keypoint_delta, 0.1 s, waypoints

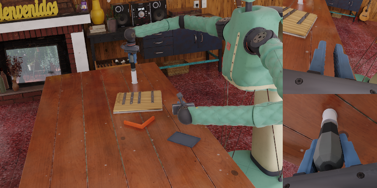R -124 724 2345, 1 100 0, -83 1 56, 34. L 155 747 1582, -2 15 99, 100 -1 2, 15. Camera 1659, -3 39 92, 100 8 0

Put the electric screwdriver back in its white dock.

R500502498522500487475499519 L501500499499500501499500501
